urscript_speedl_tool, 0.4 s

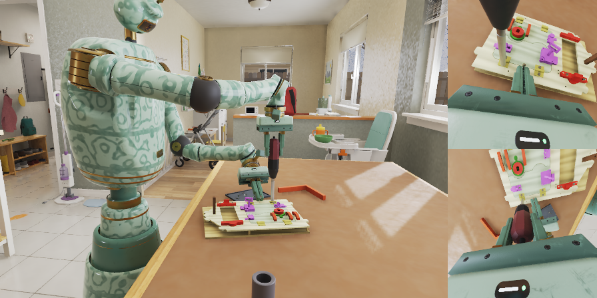R 168 208 959, 1 100 0, -99 1 -12, 34. L 126 372 971, 16 56 -81, -98 0 -19, 2. Base. Camera 410, 0 20 98, 100 0 0

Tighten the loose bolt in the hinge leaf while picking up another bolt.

speedl(in_tool([0.004, -0.005, -0.040, 0.00, 0.00, 0.00]), a=5) # right
rq_move(198) # right
speedl(in_tool([0.000, 0.000, 0.000, 0.00, 0.00, 0.00]), a=5) # left
rq_move(255) # left
set_base([0.000, 0.000, 0.000])
